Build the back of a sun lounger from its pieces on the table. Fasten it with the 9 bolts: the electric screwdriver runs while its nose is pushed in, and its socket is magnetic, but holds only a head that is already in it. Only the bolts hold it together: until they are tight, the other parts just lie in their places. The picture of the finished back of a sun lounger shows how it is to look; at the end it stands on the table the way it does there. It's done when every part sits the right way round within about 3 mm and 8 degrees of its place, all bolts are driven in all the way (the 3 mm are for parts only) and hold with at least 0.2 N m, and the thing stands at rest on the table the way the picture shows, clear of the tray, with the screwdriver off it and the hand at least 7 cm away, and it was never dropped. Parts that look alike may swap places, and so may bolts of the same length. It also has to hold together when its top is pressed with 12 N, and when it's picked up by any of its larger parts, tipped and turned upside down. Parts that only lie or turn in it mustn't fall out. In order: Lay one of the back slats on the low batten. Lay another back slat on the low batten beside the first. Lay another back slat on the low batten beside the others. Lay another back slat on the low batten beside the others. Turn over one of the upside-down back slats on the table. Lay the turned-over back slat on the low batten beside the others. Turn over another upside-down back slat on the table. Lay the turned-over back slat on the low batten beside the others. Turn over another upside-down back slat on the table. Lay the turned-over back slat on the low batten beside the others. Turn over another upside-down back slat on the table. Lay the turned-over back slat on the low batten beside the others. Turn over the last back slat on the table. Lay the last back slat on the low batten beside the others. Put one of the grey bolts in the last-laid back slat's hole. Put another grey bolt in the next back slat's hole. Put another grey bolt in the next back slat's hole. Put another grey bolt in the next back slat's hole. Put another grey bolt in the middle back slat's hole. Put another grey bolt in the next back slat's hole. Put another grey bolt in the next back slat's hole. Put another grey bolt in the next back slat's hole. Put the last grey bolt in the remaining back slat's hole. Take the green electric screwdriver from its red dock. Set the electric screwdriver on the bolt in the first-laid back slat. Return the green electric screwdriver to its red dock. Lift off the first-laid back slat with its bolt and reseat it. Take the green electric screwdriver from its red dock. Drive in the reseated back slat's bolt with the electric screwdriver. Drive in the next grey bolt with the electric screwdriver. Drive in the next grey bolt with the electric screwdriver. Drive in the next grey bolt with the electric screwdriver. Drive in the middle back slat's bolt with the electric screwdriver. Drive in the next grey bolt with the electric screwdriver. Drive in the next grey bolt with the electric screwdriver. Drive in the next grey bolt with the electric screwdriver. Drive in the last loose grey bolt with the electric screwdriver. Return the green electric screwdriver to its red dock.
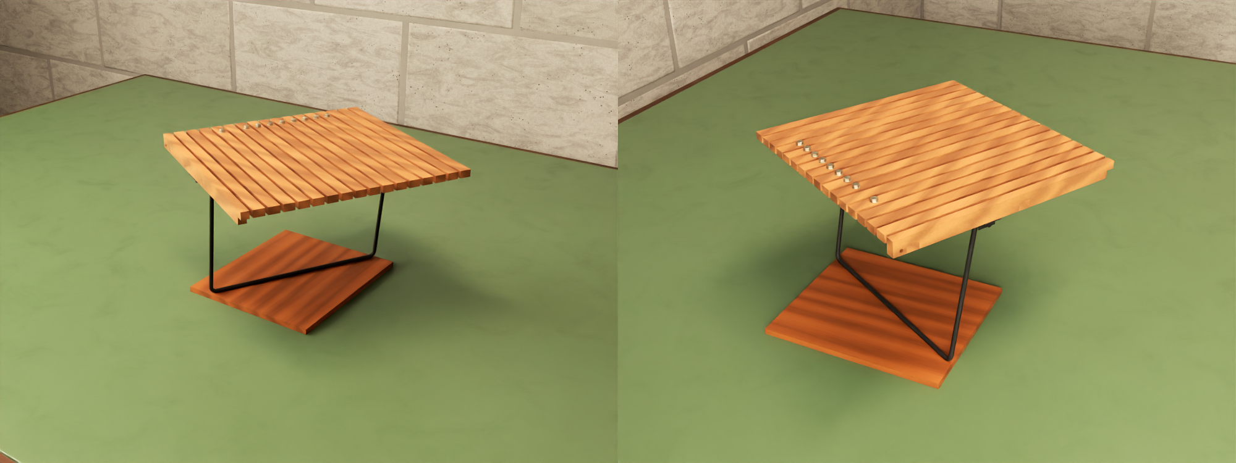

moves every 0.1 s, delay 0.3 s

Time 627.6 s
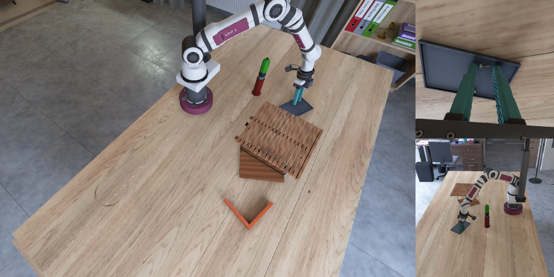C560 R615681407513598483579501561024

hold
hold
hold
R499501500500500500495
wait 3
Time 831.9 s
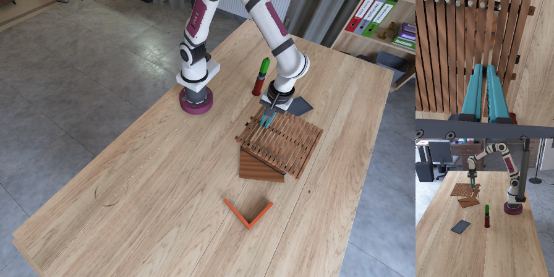C560 R551636343500600499418501558006

R499495501
R499496500
hold
hold
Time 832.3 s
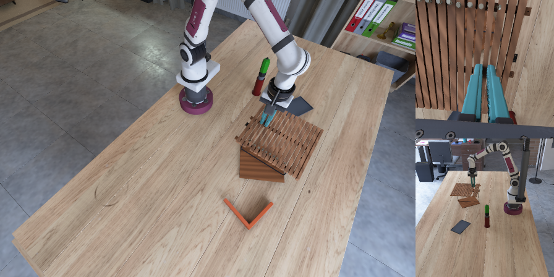C560 R550634343500600499418501558006

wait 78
R500499500500500501500
R499495501504500507500
R496491502509500513500
R487491498509499512500
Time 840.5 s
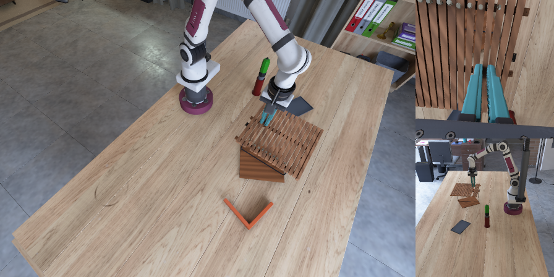C560 R550633343500600499418501558006

R478494493506498508500
R471498489503497504500
R467501486500496502500
R466500485499496502500
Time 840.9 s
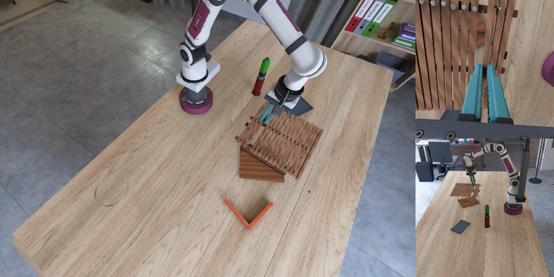C560 R549630343488599507419486557006

R466499486499497502500
R465499486499497501500
R464499485499496501500
R464500485499496501500
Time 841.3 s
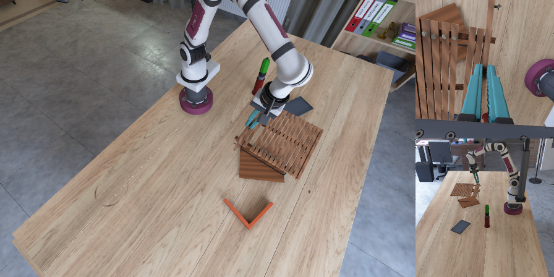C560 R534629337483598510417480552006

R465502485499496501500
R467507485499497501500
R470512486499497501500
R473519487499497501500
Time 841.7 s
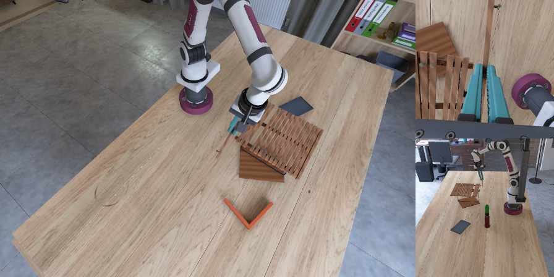C560 R518629331482598508414480548006

R477525489499497500500
R483530493
R488533496498499500500
R493536497498499499500
